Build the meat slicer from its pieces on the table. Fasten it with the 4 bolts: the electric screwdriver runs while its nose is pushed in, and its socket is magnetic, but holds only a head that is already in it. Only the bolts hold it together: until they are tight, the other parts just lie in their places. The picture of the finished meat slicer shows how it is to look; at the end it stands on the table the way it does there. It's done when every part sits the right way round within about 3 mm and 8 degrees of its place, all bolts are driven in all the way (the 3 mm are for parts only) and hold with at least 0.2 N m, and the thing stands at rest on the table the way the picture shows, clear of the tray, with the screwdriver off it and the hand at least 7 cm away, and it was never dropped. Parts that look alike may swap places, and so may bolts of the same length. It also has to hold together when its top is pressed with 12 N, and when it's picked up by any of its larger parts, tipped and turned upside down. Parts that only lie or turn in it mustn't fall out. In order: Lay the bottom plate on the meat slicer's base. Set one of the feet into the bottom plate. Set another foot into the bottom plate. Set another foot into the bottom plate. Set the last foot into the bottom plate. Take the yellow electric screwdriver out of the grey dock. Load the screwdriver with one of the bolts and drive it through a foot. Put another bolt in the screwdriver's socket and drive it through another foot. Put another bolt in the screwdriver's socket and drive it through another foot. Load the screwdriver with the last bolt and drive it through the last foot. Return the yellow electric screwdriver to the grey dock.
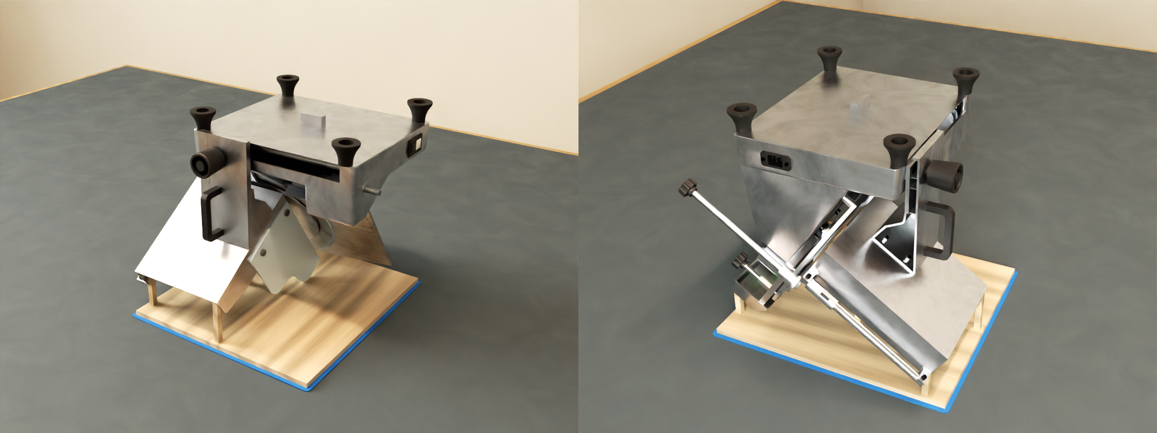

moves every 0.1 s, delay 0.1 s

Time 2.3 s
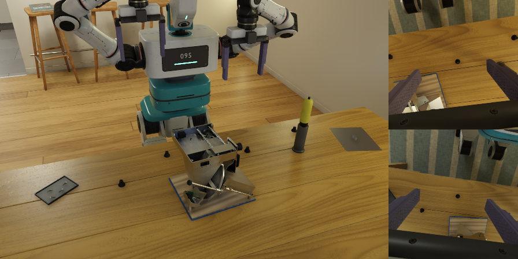C532 R454597527500600500595500531128e389565542 L542614527500600500595500531128e588580576

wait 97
R500499500 L500499500
R500495500e500495500 L500495500
R500488500e500488500 L500488500e500488500
R500482500e500482500 L500482500e500482500
R500478500e500477500 L500478500e500478500
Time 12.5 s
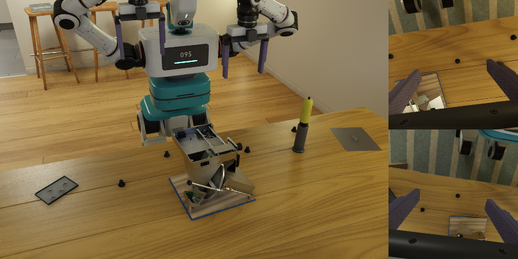C532 R454594527500600500595500531128e390562542 L542611527500600500595500531128e588578576

R500474500e499473500 L500474500e501473500
R500471500e499469499 L500471500e501469500
R500468500e498466498 L500468500e502466499
R500466500e497462497 L500466500e503464498
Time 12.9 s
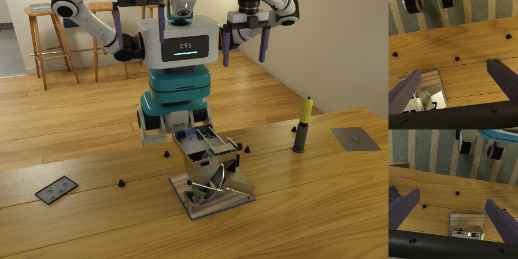C532 R454583527500600500595500531128e390552543 L542600527500600500595500531128e587567576

R500465500e496459495 L500465500e505462497
R500465500e495458491 L500465500e507461496
R500466501e493458486 L500467500e509461494
R499468500e492459482 L500469500e512462493
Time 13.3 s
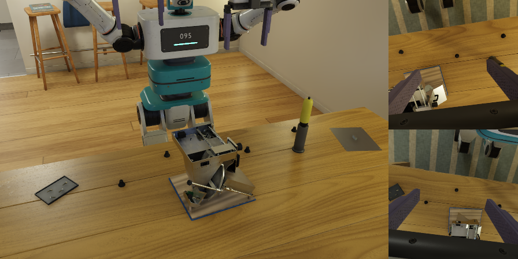C532 R454568527501600500595499531128e391538547 L542585527500600500595500531128e585553578

R499472500e491462478 L499473500e513465491
R499476500e491465475 L500477499e515469490
R500481500e491470474 L500483499e515474490
R499487500e491476474 L500488500e515480490
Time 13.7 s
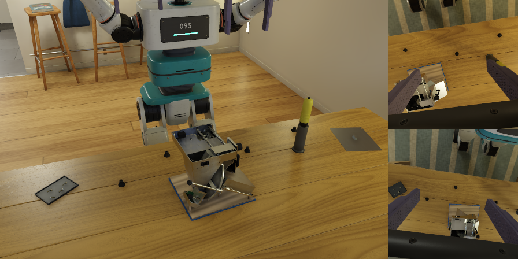C532 R454557527502600499595498531128e392527548 L542574527500600499595500531128e584541578

R499493500e491483477 L500494500e514486491
Re493489482 Le511492493
Re495493489
hold
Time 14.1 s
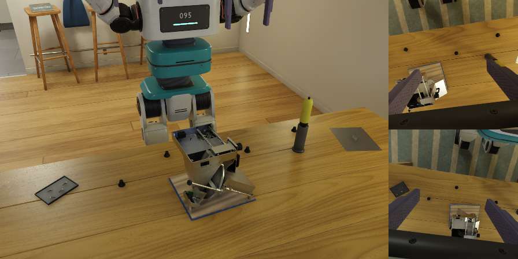C532 R454553527500600500595500531128e390522543 L542570527500600500595500531128e587537576

L500500500
hold
hold
hold
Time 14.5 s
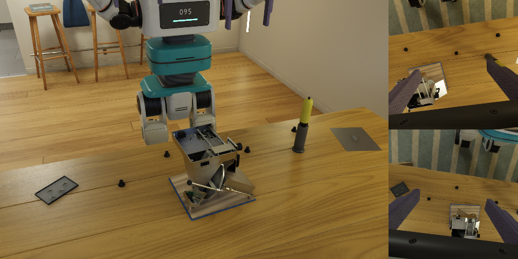C532 R454553527500600500595500531128e389521542 L542570527500600500595500531128e588536576

hold
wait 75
B500500498
R498500501500501500500 L498500498500501500500 B500500491
R494500502500502500500 L493500496500502500500 B500500481
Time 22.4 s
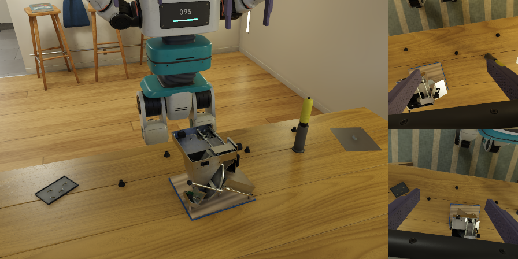C532 R454553527500600500595500531128e389521542 L542570527500600500595500531128e588536576

R489500503500503500500e490499508 L488500493500503500500 B500500471
R486500503500504500500 L486500491500504500500 B500500462
R486500505500504500500e489500512 L486500492500504500500 B500500453
R487500505500504500500 L486500493500504500500 B500500445
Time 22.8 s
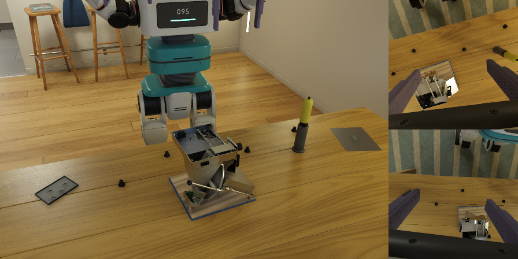C532 R443553531500600500598500519128e380521552 L530570519500600500598500519128e581535564

R489500506500504500500e491500513 L486500494500504500500 B500500438
R490500506500504500500 L487500495499504500500 B500500432
R492499506500503500500e495499511 L489500497499503500500 B500500427
R493500505500502500500 L490500498500502500500 B500500424
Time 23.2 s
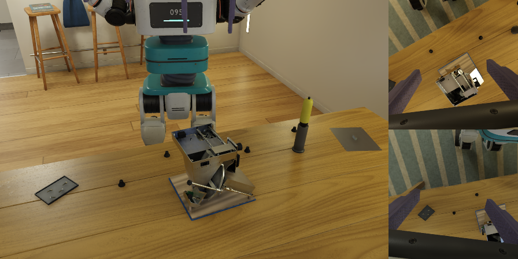C532 R423553542500600500600500494128e367521577 L506570510500600500600500495128e564535544

R495500504500502500500e498499508 L492500499500502500500 B500500421
R496500503 L494500499 B500500420
R498499503500501500500 L497499500 B500500420
B500500422
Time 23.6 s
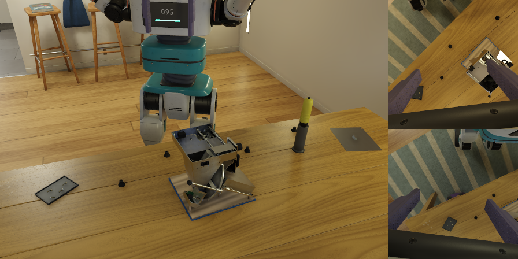C532 R405553559500600500595500468128e360521608 L476570506500600500595500468128e540534526

R501500499 L501500500 B500500424
R502500497500499501500 L503500499 B500500428
R502500496 L505500499500499500500 B500500433
R503500495500498500500 L508500498500498500500 B500500440
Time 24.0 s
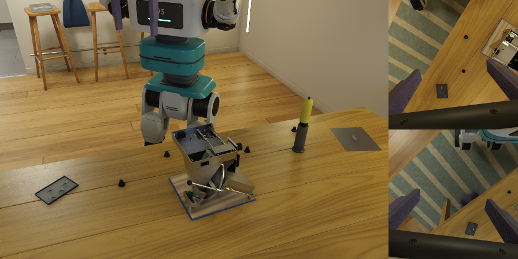C532 R394553578500600500585500447128e362521636 L451570510500600500585500447128e518534514

R504500493500497500500e498500490 L510500497500497500500 B500500447
R504500490500497500500 L511500496500497501500 B500500455
R504500489500497500500e498500486 L512501495500497501500 B500500464
R504500488500496500500 L514500495500496500500 B500500473
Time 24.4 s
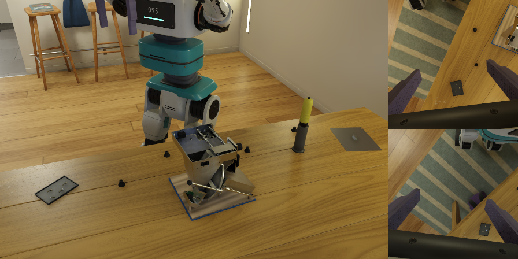C532 R390553589500600499577500437128e366520651 L437570515500600500578500437128e504535508

R504500488500496500500e498500485 L515500495500496500500 B500500483
R505500487500496500500 L515500494500496500500 B500500493
R505500486500496500500 L516500493500496500500 B502500503
R505500485500495500500 L517500493500496500500 B505500513
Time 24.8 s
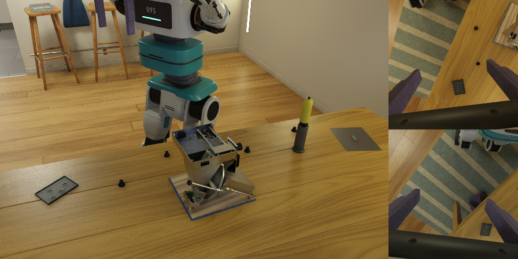C532 R390553589500600500578500437128e367520651 L437570515500600499578500437128e504536504

R505500485500495500500e500499484 L517500494500495500500 B510500524
R505501485500495500500 L517500494501495499500 B514500534
R506501485500496500500 L517500494501495499500e516499499 B518501542
R506500487500496500500 L516501496500496500500 B521501551
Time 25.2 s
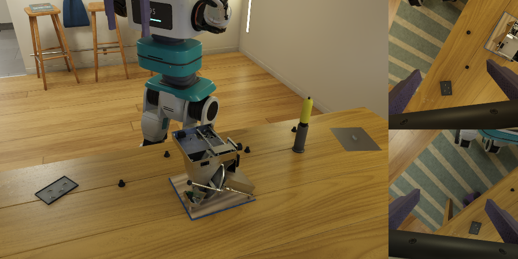C532 R392553574500600500586500448128e363519634 L450569507500600499586500448128e516537502

R507499489500496500500 L515500498500496500500 B524501559
R506500490500496500500 L514500498500496500500 B527502565
R505501491500497500500 L512500499500497500500e512499503 B529502570
R506500492500497500500 L511500500501497500500 B531502575
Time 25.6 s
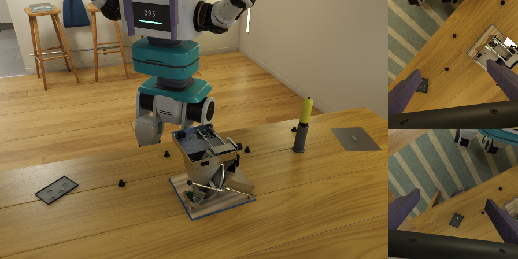C532 R399553547500600500595500470128e359518601 L470570495500600499595500470128e536537502

R506500495 L509500501 B532502578
R504500496500498500500 L507500501500498500500 B533503580
R503500497 L504500501 B533503580
B532502579
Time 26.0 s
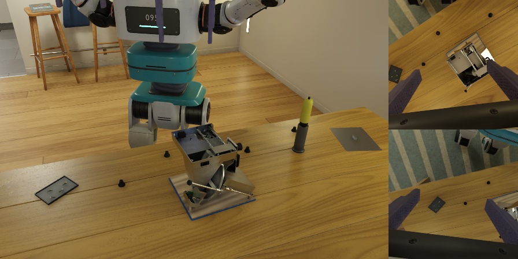C532 R413553515500600500600500496128e361518559 L496570485500600500600500497128e558537509

B531502576
R498500502 L498499500500501499500 B530502573
R497500502500501500500 L496500498 B528502568
R495500503500502500500 L495500496500502500500 B526501562
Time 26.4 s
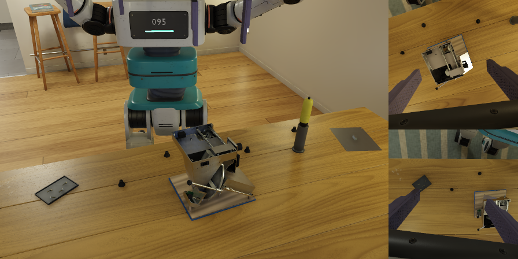C532 R431553491500600500598500520128e371518521 L519570481500600500598500520128e574537518

R493500504499503500500 L493500496500502500500 B523501555
R491499504499503500500 L491500495500503500500 B519501547
R490499503500503500500 L490500494500503500500 B515501538
R488500504500504500500 L489499492500504500500 B512500528
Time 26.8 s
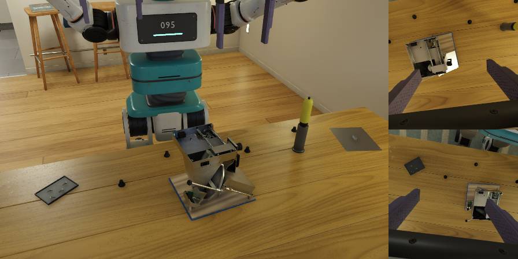C532 R444553478500600500595500532128e381518497 L532570479500600500595500532128e582537525

R487501504500504500500 L487500491500504500500 B508500518
R485500503500504500500 L485500490500504500500 B503500509
R486499504500504500500 L486500491500505500500
R489499504500504500500 L489499494499504500500
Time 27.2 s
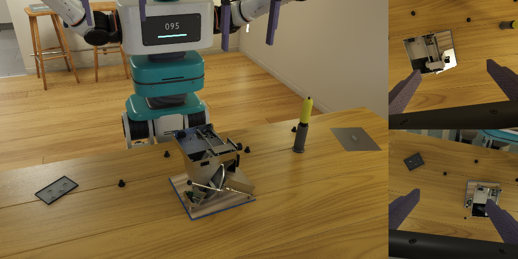C532 R447553473500600500594500533128e382520489 L535570475500600500594500534128e581536524

R493500502 L493500495
R496501500500501500500 L497500496500501500500
R499500500
hold
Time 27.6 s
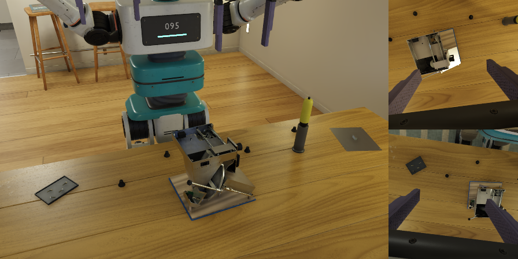C532 R443553475500600500596500529128e379521490 L531570473500600500596500530128e578535521

hold
hold
hold
hold
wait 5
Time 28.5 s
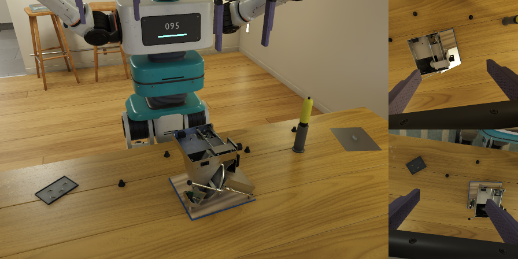C532 R443553475500600500596500529128e379521490 L531570473500600500596500529128e578535521

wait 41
R500497500500500500460
R501493501500501500460e502493508
R504490503500502500460
R508489507500503500500e508488509
R512493511500505500500
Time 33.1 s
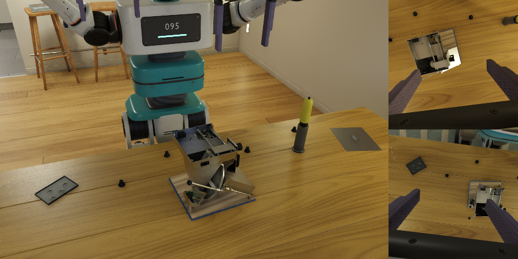C532 R444550475500600500596500528128e380519492 L531570473500600500596500529128e578536521

R516501516500508500500
R518514518500509500500
R519529519500510500500e501496504
R519539518500511499460
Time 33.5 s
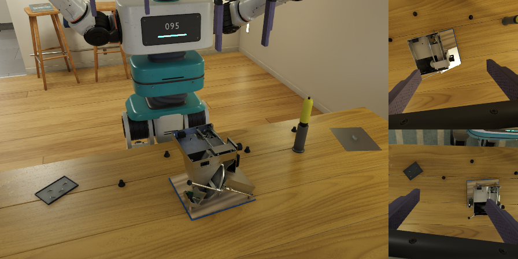C532 R449550480500600499598500519128e384515495 L531570473500600500596500529128e578535521

R517543518501511499460
R515545517501511499460 L499503499
R514547515501511499464e504506490 L497507498e500499501
R513547514500510499500 L493515497e499497502
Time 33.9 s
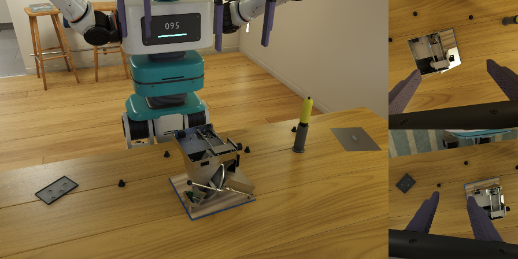C532 R458569489499600499600501501047e384514495 L531570473500600500596500529128e578536521

R512547513500510499500 L489523495500499500500e498495503
R511548511500511499500 L485531493e497498498
R511549510501511500500 L482539490500498500500
R511549508501511500500 L480545489500498500500
